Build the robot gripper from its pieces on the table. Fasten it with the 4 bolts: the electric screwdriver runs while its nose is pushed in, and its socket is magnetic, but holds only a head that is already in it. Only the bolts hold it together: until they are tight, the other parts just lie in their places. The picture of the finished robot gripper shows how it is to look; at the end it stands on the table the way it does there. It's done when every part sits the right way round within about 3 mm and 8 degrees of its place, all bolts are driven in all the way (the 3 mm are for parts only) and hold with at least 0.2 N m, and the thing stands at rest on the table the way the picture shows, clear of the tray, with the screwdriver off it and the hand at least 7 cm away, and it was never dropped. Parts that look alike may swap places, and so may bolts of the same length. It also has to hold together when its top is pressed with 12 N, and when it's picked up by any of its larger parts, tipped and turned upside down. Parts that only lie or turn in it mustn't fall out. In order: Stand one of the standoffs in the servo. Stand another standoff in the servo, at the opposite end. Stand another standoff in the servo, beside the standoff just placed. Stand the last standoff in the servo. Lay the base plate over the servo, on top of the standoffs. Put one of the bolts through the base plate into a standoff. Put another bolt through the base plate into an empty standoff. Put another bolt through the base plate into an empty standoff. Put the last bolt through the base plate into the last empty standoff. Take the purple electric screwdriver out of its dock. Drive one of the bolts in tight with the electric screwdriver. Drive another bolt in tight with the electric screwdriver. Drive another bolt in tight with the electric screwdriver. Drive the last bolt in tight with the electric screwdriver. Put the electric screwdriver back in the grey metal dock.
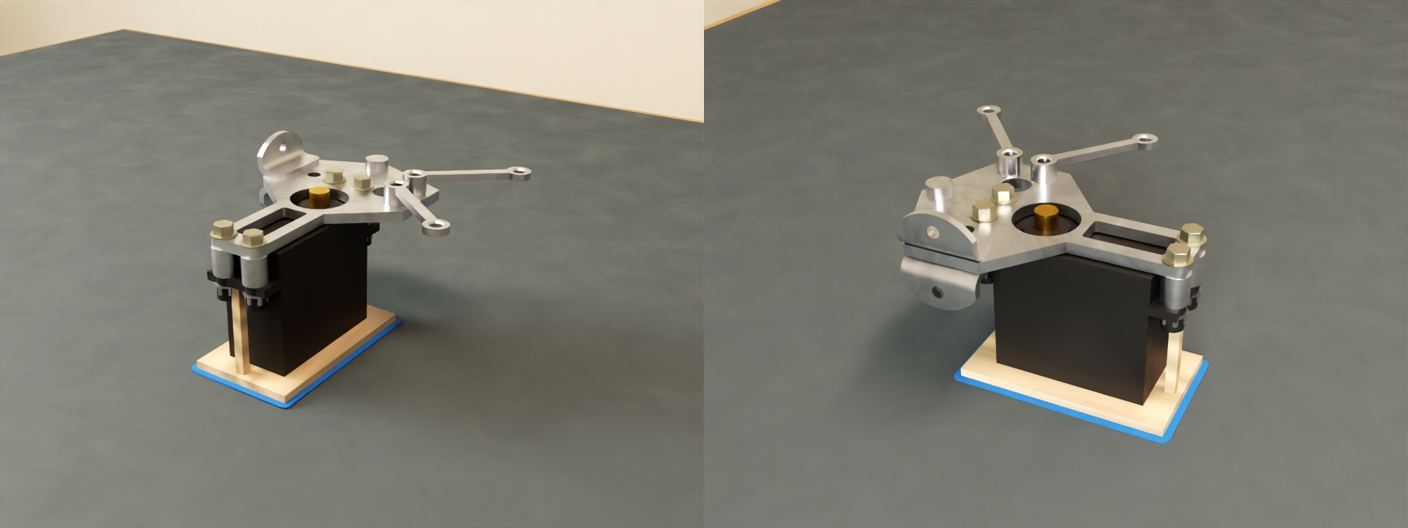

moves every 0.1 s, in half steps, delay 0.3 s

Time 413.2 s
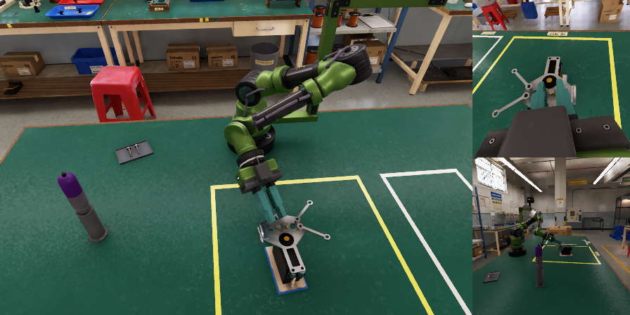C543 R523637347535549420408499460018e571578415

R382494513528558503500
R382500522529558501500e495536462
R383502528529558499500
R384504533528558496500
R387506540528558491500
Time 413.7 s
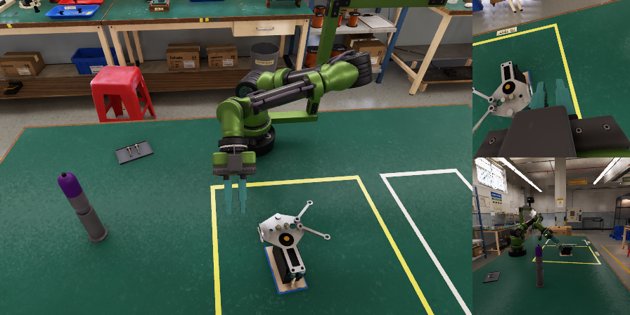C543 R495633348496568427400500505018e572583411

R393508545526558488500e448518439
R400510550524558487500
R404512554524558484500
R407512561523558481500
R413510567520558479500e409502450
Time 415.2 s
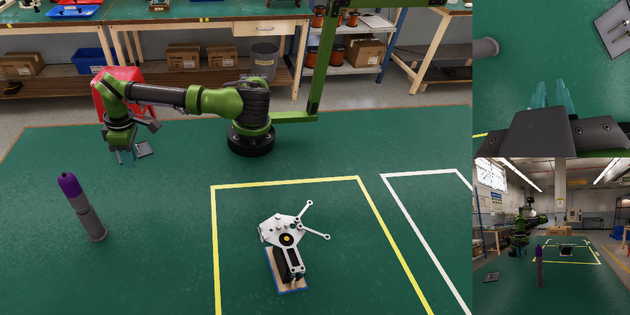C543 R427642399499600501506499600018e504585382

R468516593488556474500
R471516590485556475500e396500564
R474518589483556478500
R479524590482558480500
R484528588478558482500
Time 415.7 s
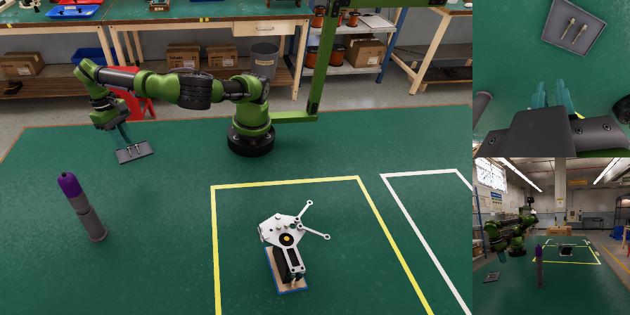C543 R418646423522596485556500583018e474584395

R490534578477554484500
R497538559481544489500e447526557
R503540534487530494500
R507536509494514499500
R506526494
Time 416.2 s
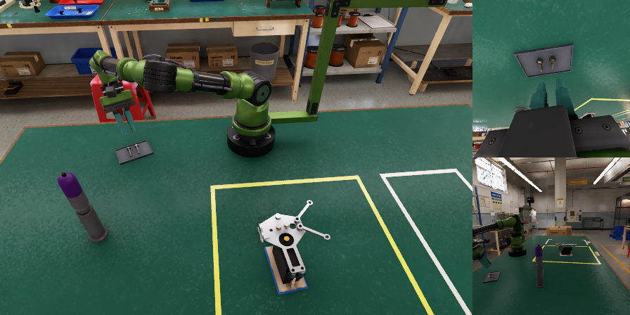C543 R414653443524588458587500549018e456585412

R503512495
hold
hold
hold
hold
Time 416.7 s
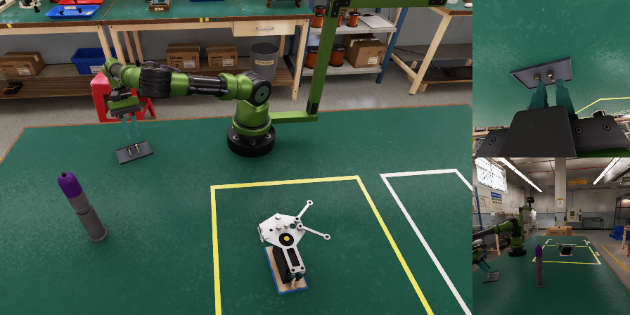C543 R415660445521586453591500541018e452591415

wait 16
R499504497
R502514492500498500500
R506524487500496500500
R508528484
R505526484500498500500
R504520489
R502514492
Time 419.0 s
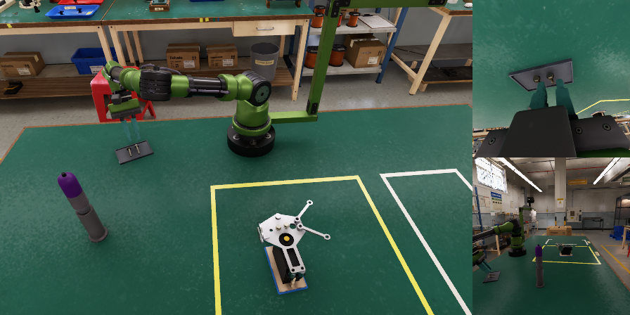C543 R415662443521586453591500542018e452592414

hold
R501502498
R500500500500500500481
hold
hold
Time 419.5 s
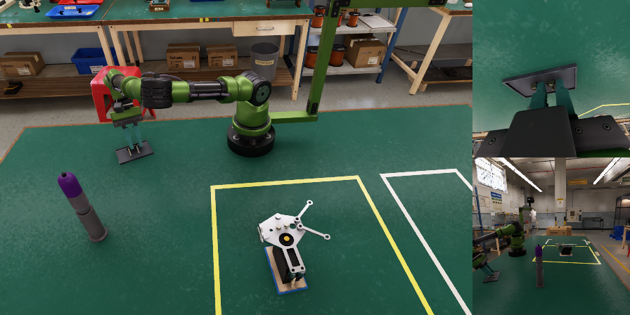C543 R416667440522586453590500543018e453596411

hold
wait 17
R500494500
R502482501
R501466498500494500500e507478500
R500446488500480500500
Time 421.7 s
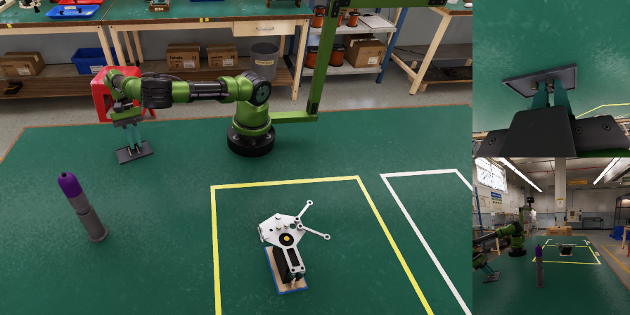C543 R416667440522586453590500543013e453596411

R501434475502462501500
R504438463502442501500
R505448456503430502500
R505452454503424502500e527462493
R504454451502424504500
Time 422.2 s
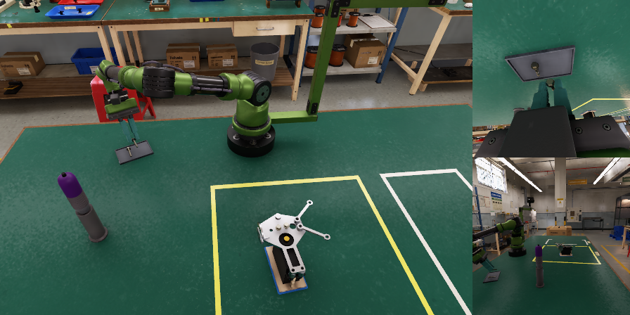C543 R417656438528586457583501555013e456587411

R502456450502426504500
R502458450501426505500
R503460448500426504500e533476485
R507464446499426506500
R508466444499426506500
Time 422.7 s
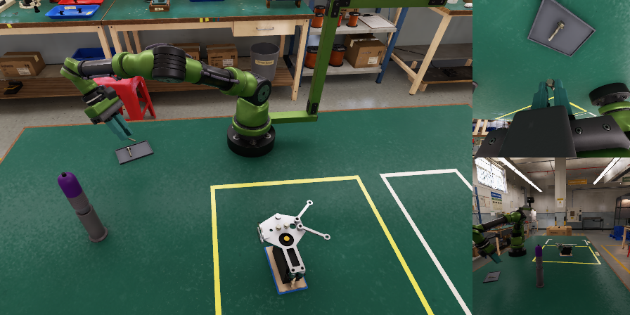C543 R418643426545588486530500595013e464576410

R506466443498426508500
R509464442497426510500
R512464437495426509500e551476482
R514468434493426508500
R515470432491426507500
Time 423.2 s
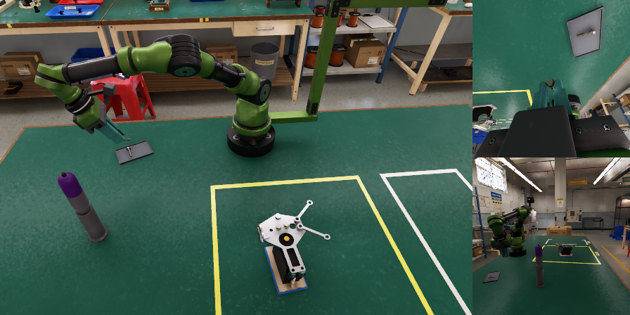C543 R419633411539591516462500593013e474569406

R520470428489426507500
R525472424487426506500
R530474423485428505500
R536476421485428502500
R542480418483428501500
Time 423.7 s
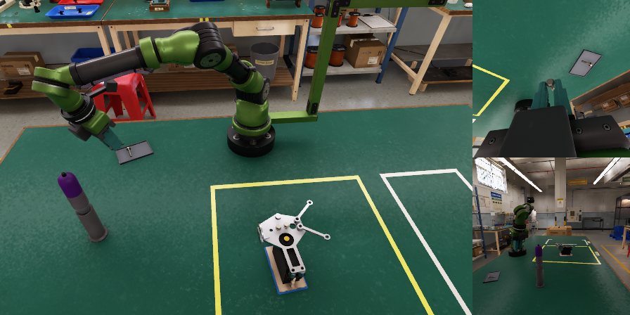C543 R423625394516595528412501547013e487562404

R546484416482428499500e537480513
R552484414479428497500
R559486414479430492500
R569490416477430488500
R577494418477432484500
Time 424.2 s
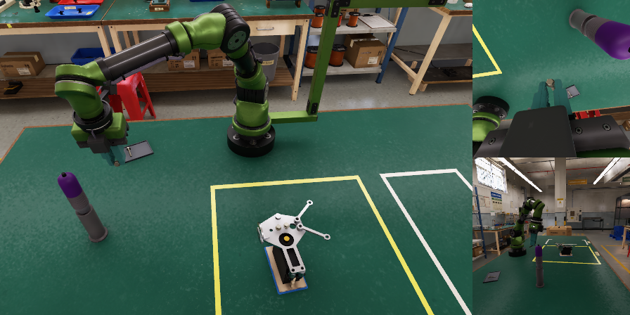C543 R434619372497598518402501481013e498555407

R582496421478436482500
R587498426482440480500
R591500431484442476500
R595504436484446472500
R598510438487452471500
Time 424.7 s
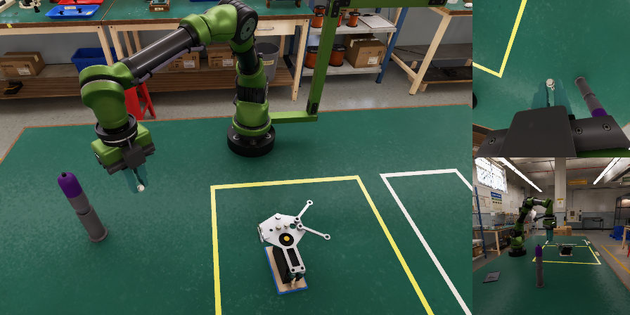C543 R453616350504600498433501426013e501552410

R600516443490456470500
R603520450492460467500e496534460
R603522457493462465500
R604526462495466466500
R605526470497470466500
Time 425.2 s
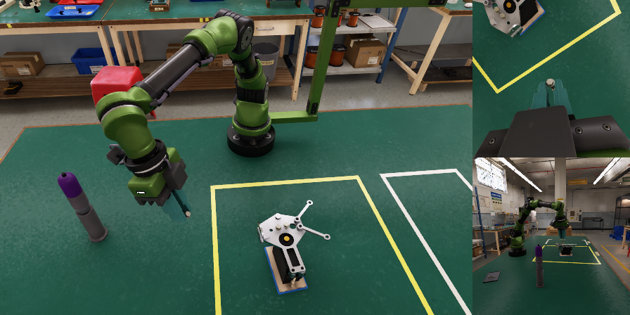C543 R479618333531595494475502403013e499557404

R608526476500474465500
R608530479502478466500
R609538482505480465500
R601544488503484467500
R577548493504490474500
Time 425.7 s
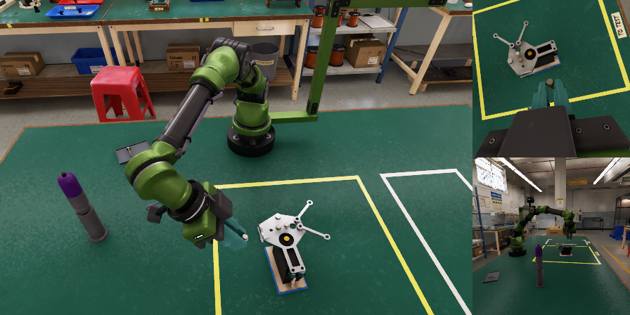C543 R507625324559580505506501400013e499568394

R551546496503494483500
R525538497501498491500e508526484
R507528500
R498514499500500500500
hold
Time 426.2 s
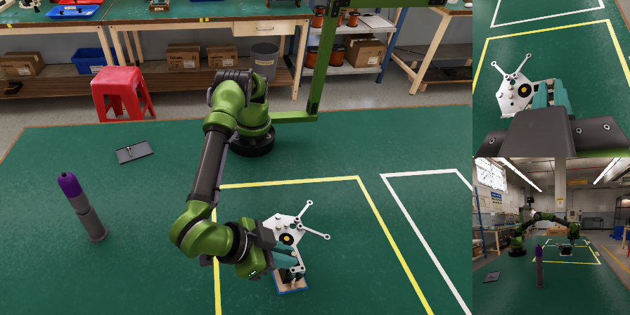C543 R530636322576562516520502402013e500579386

hold
hold
hold
hold
hold
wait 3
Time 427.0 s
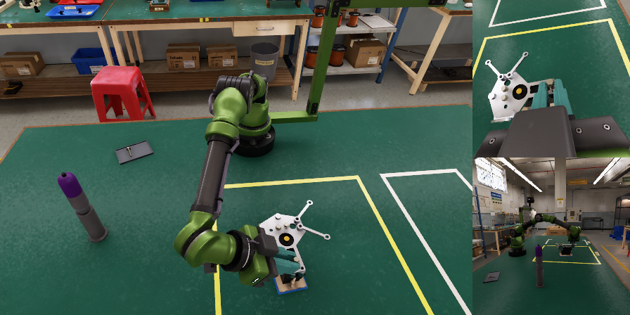C543 R531640321577561517520502402013e501581385

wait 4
R499502502
R499506502500498500500
R499506502
R502508501
R502508501
R500506500
R500504500
R500504500
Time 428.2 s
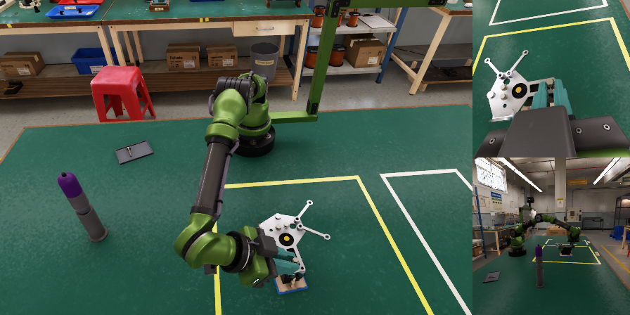C543 R531641322577561517521502402013e501582384

R500504500
hold
hold
hold
hold
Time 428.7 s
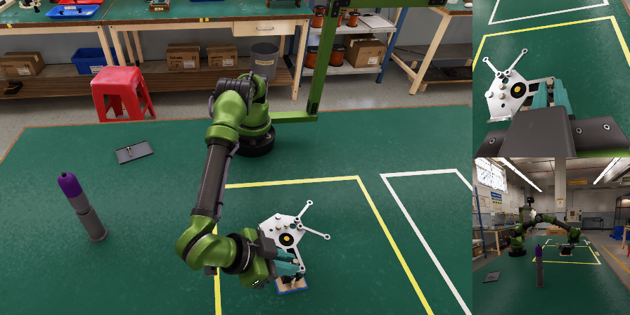C543 R530642322577561517521502402013e501582384

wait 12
R500502500
R500504500500502500500
R501504498
R501504498
R500506500
hold
R498504499
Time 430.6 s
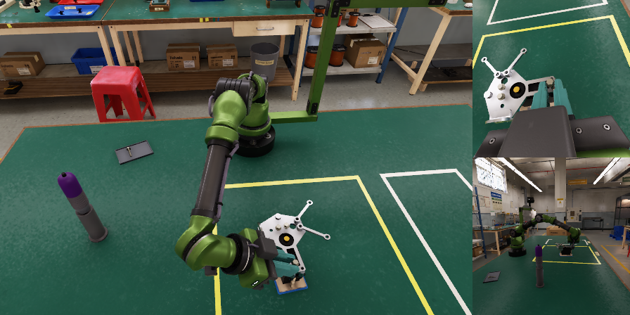C543 R531643321577561517520502402013e501582384

R498504499
hold
hold
R500500500
hold
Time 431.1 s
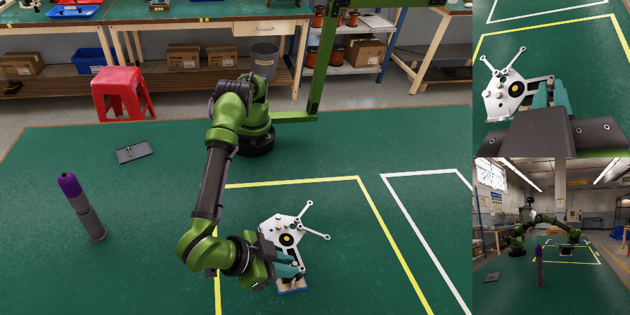C543 R530644321577561517520502402013e500583384

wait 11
R500504500
R500508500
R500512500
R500512500500500500514
R500508500500500500505
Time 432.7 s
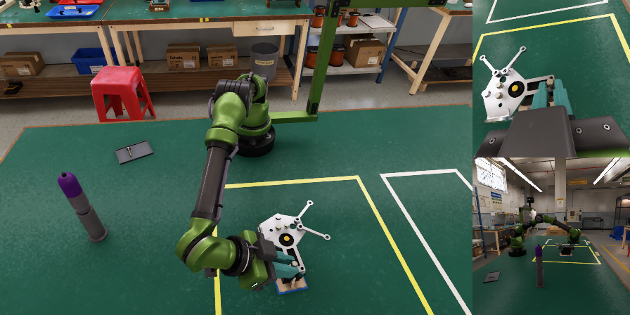C543 R530645321577562517520502402013e500583384

hold
hold
hold
hold
hold
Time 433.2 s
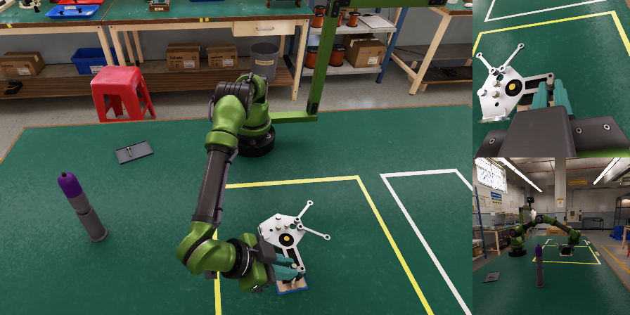C543 R530647321577561517520502402015e500584383

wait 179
R500492500
R500478500
R488462500501506503500
R469450498499518506500
R443448498498532511500
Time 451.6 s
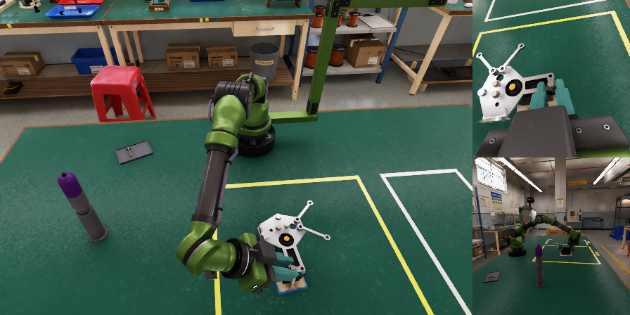C543 R530646321577561517520502402018e500583384

R419452498501546514500
R403458502501556517500e502428555
R395462507503558518500
R397466512505560519500
R395472519508562519500
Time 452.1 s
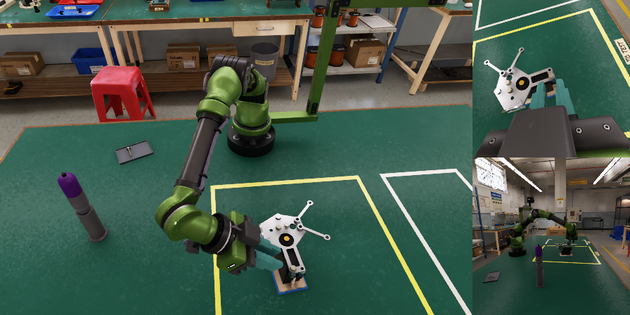C543 R519634321574567500498502400018e499571392

R397474524510562518500
R394476529513562517500
R393478534516562516500
R393480538517564515500
R396482545518564513500e518484520
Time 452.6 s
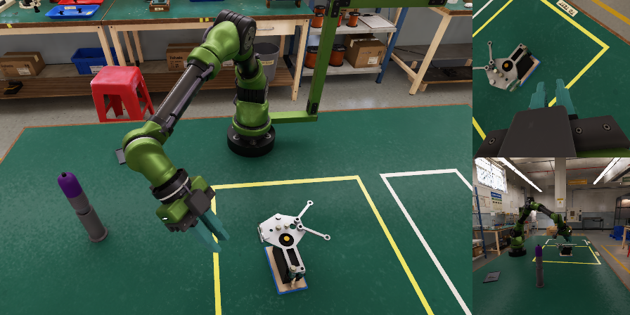C543 R489625325548580465440502420018e502554408

R399486551519564511500
R403488561521566508500
R404490566520568505500
R408492568522568502500
R413496571523568500500
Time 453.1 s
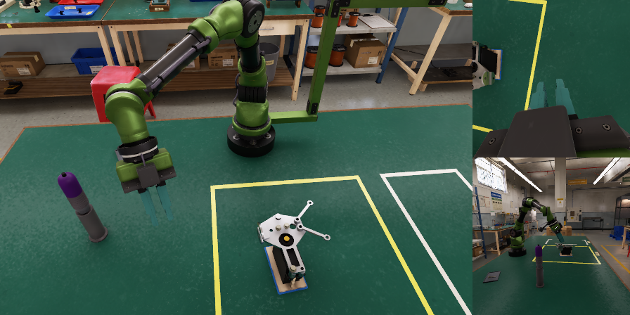C543 R461620337515590460405501468018e505549414

R419500577523568497500
R425504581522568495500e490518473
R431506587522570490500
R437508588521570489500
R440512592518570485500
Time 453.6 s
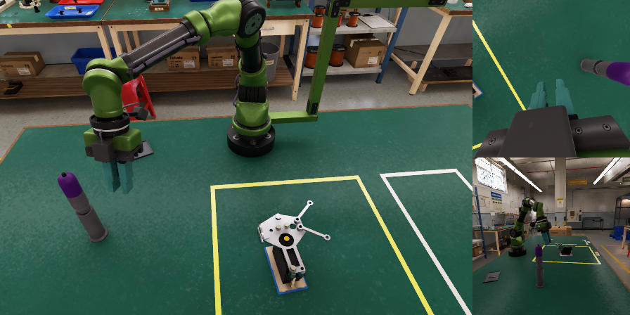C543 R439619354495597475403501524018e505550413

R443518594516570484500
R448524595515570483500
R453526593511568481500
R459528595508568479500e433536495
R464530598506570478500
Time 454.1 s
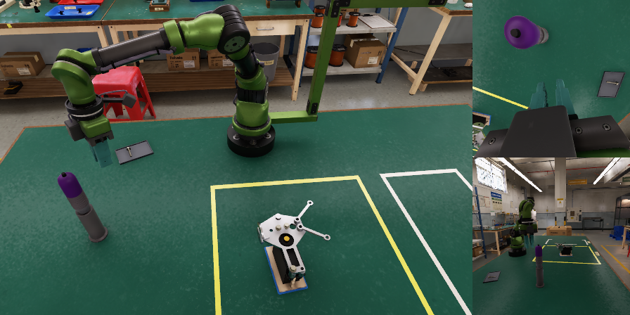C543 R422622378497600496438501578018e496557406

R470534596503570476500
R474538594500570477500
R480542588497570477500
R485544587495568478500
R490546590491568480500e444530531
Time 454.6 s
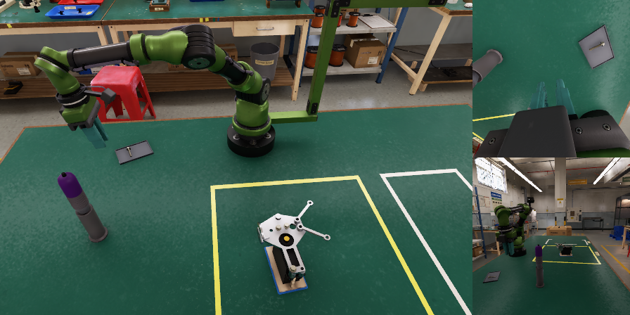C543 R411629403517599499498501600018e479565406

R493550589490570482500
R497554587487570483500
R502556583484568484500e446548531
R505558569484562488500e452564513
R506558548486550492500
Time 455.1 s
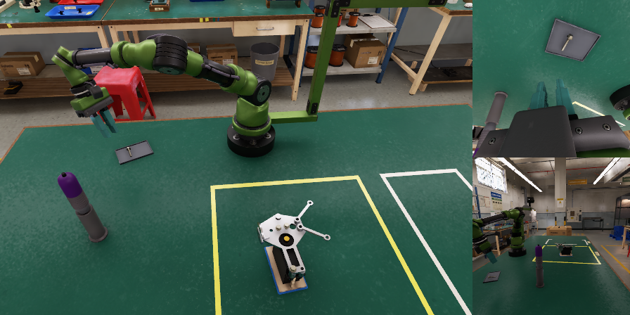C543 R407643429529592475564500577018e460575417

R506550525491532495500e477542503
R505538503497514498500
R504524493
R504510493
hold
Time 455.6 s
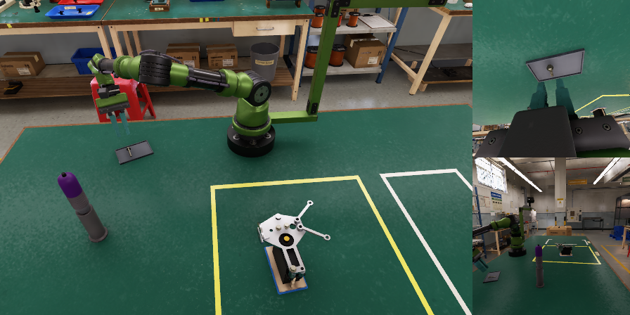C543 R408656442522586453591500542018e451586419

R500500500
hold
hold
hold
hold
hold
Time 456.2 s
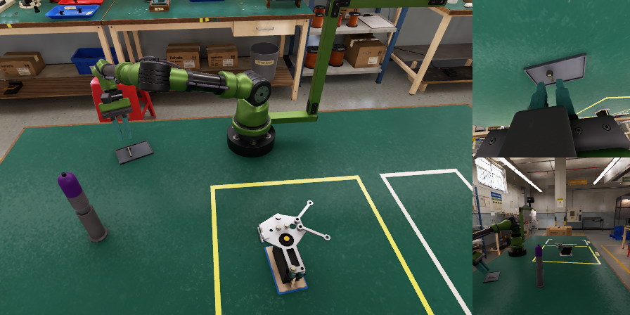C543 R409659442521586453591500541018e451589418

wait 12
R501502498
R501512491500498500500
R502524485500494500500
R505530484
R507528485500498500500
R504522489
R502514492
R500506496
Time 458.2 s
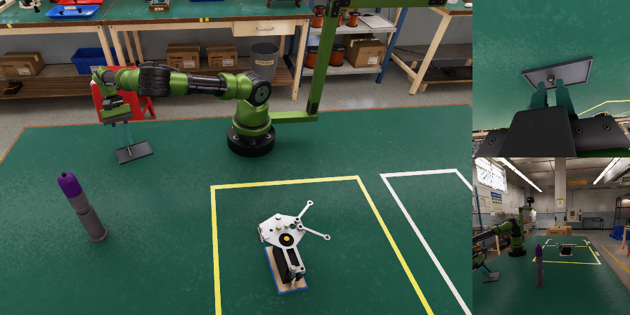C543 R410664439523585453590500544018e451591416

R501502498
hold
R500500500500500500481
hold
hold
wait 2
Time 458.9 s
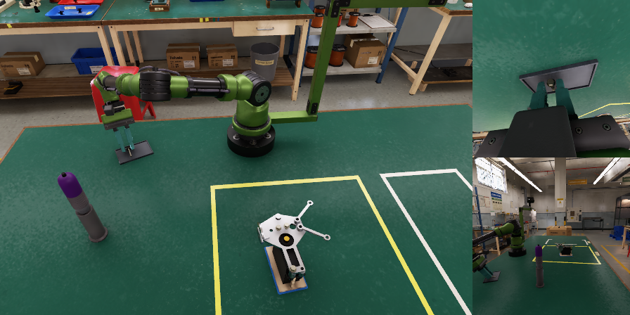C543 R410667437523586453590500544018e452593414

hold
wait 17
R500494500
R502480501
R503464495500498500500
R506450483500494500500
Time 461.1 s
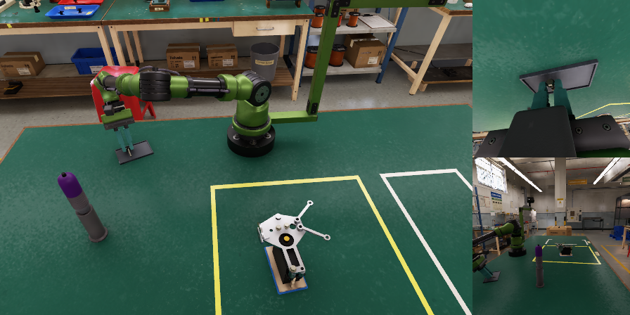C543 R410667437523586453590500544013e452593414

R512446465502488501500e530464478
R522448441503480502500
R530456420506474501500
R537464408507472504500
R541470405507472504500e570480442
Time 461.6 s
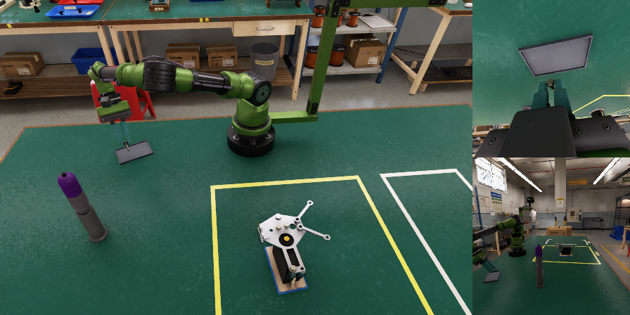C543 R412656432525586456587500549013e456586412

R545472410506472506500
R547474414508472507500
R549476415508474510500
R551476416510474511500e584494457
R553478415510474511500
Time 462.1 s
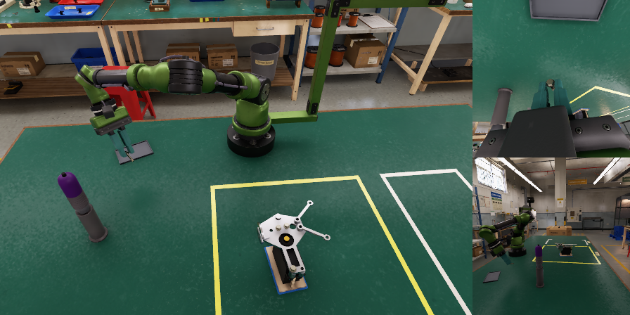C543 R423647408530590468572500570013e474579398

R558480416511476513500
R559482417510478515500
R562484421509478517500e597514474
R564486422510478518500
R566488425509480520500
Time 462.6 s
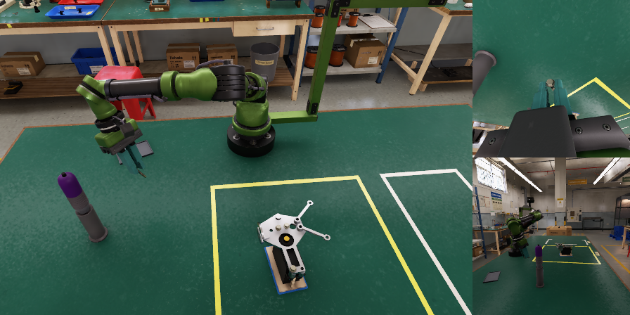C543 R439640384524596485552500585013e503577387

R566488425508480521500
R569490427510482522500e595534494
R571490428509484524500
R573490429509484524500
R575488433508484526500
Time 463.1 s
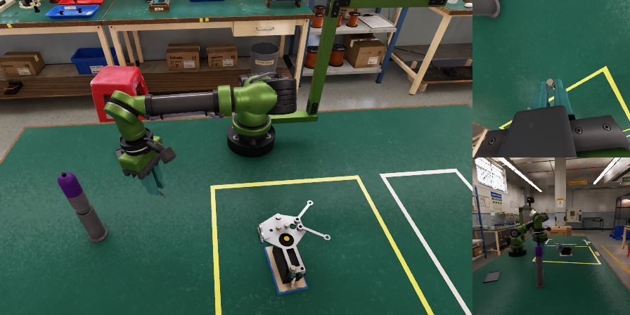C543 R457637364506600497535501594013e529583383

R578488437507486527500e579548512
R579490438507488527500
R583492440507488527500
R586492442506490529500
R586492447505490531500e552550522
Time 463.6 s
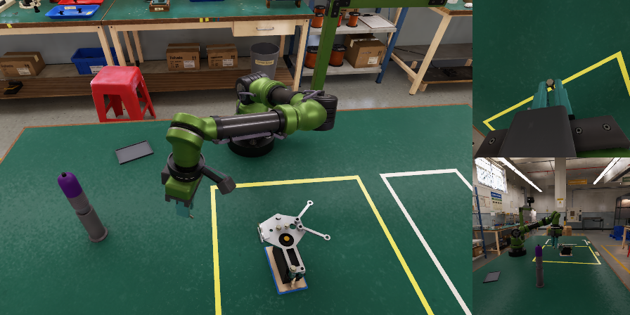C543 R475634348484599503523501597013e547592386

R587490452503492530500
R590492456503492530500
R592494460505494531500
R594498463505494531500e525540517
R597500467504494533500
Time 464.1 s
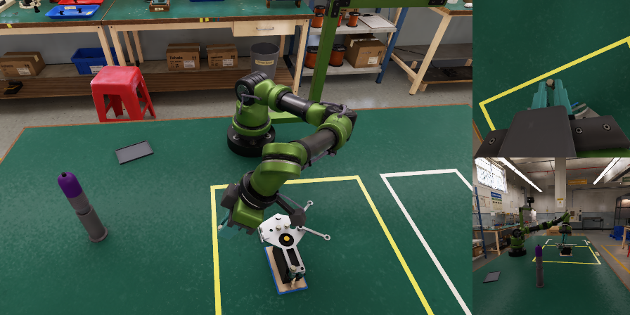C543 R501631333454589504513502599013e565607393

R597504470504494533500
R595508473502496532500
R588514478501498529500
R570524484502498524500
R547532491501498517500
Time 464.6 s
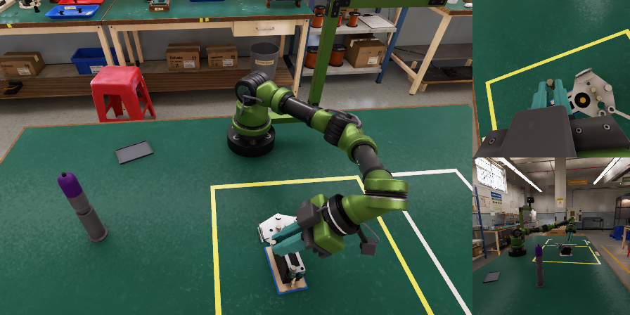C543 R524631325432573505508502600013e569614396

R524534496
R505526499
R498514499
R500504500
hold
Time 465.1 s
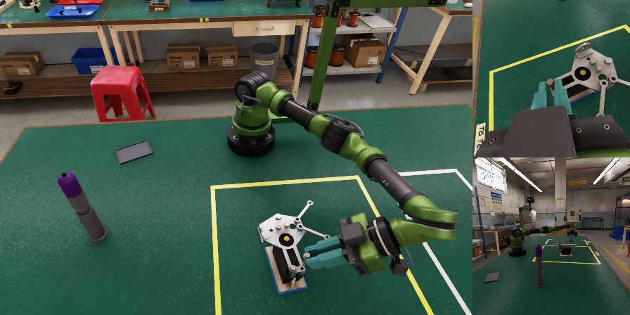C543 R538639323421561504507502600013e567618395

R500500500
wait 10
R500502500
R497508501
R497510501
R499510502
R500508500
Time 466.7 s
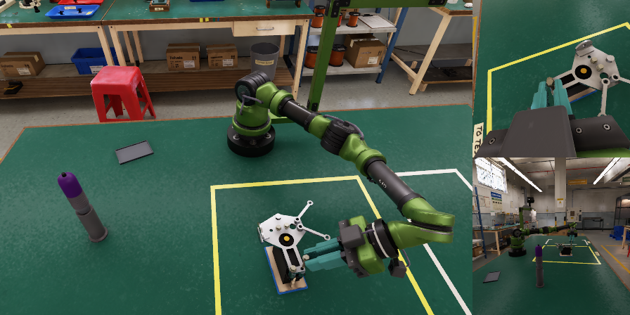C543 R538640322421561504507502600013e567619395

R500506500e500512500
R500504500
R500504500
R500504500501500498500
hold
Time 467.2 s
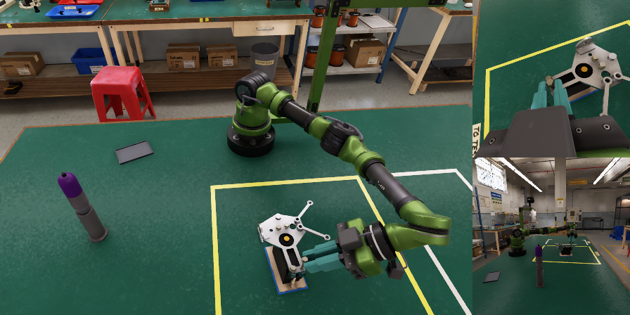C543 R537642323421561504506502600013e568621395

hold
hold
hold
hold
hold
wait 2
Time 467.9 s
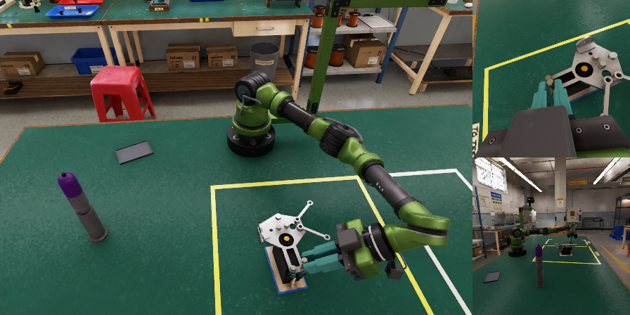C543 R537642323421562504507502600013e567621395

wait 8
R498502499
hold
R498504499
R500504500
R500506500
R502508501
